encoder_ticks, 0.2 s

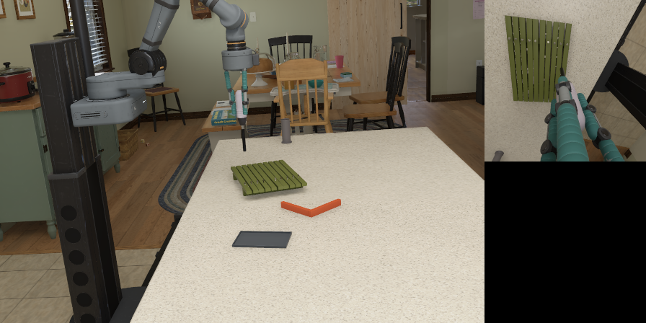R joints -1 14 20 112 -15 57 -2, 535 -75 283, -1 0 -100, -44 -90 0, 34. Torso joints 833. Base. Camera 705 -1960 631, -9 96 -27, 99 7 -8
2040,2213,2275,3321,1879,2691,2022,34,833,0,0,2048

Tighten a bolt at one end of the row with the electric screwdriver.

2040,2213,2274,3321,1878,2693,2021,0,833,0,-7,2048
